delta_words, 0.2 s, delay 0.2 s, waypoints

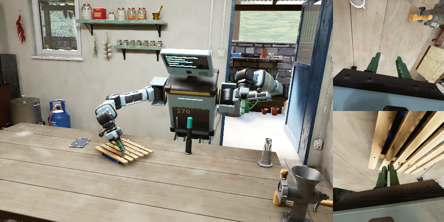R -237 614 1395, 51 85 -13, 16 5 99, 8. L 422 362 1358, -10 91 -41, -22 -42 -88, 44. Base. Camera 691, 1 26 97, 100 -3 0

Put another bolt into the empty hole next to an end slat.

R down 3 tipaway 0 close 8 L right 0 B500501500
